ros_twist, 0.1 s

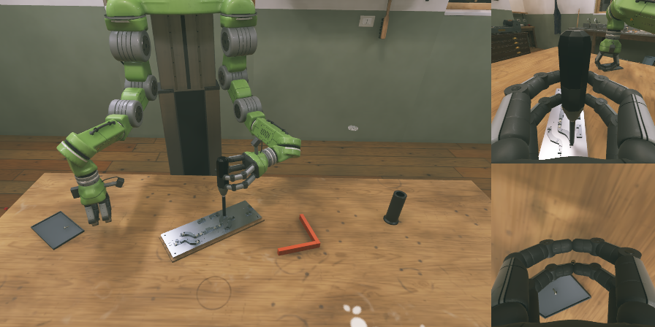R 507 -328 43, 1 3 -100, 99 12 2, 0, tips 18 -7 130, 18 6 130, -18 7 131, -18 -7 131. L 547 50 173, 34 -93 -11, -94 -34 0, 27, tips 18 22 146, 18 -21 145, -18 -21 145, -18 22 146. Base. Camera 1292 -64 717, -81 20 -55, 23 97 1

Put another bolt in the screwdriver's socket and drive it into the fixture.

right_twist: {linear: {x: 0.009, y: 0.033, z: -0.001}, angular: {x: 0.03, y: -0.02, z: -0.68}}
right_gripper: {position: 0.000}
right_thumb: {thumb_x: 0.000, thumb_y: 0.000, thumb_z: 0.000}
right_index: {index_x: 0.000, index_y: 0.000, index_z: 0.000}
right_middle: {middle_x: 0.000, middle_y: 0.000, middle_z: 0.000}
right_ring: {ring_x: 0.000, ring_y: 0.000, ring_z: 0.000}
left_twist: {linear: {x: 0.000, y: 0.000, z: 0.000}, angular: {x: 0.00, y: 0.00, z: 0.00}}
left_gripper: {position: 0.012}
left_thumb: {thumb_x: 0.000, thumb_y: 0.000, thumb_z: 0.000}
left_index: {index_x: 0.000, index_y: 0.000, index_z: 0.000}
left_middle: {middle_x: 0.000, middle_y: 0.000, middle_z: 0.000}
left_ring: {ring_x: 0.000, ring_y: 0.000, ring_z: 0.000}
cmd_vel: {linear: {x: 0.000, y: 0.000}, angular: {z: 0.00}}
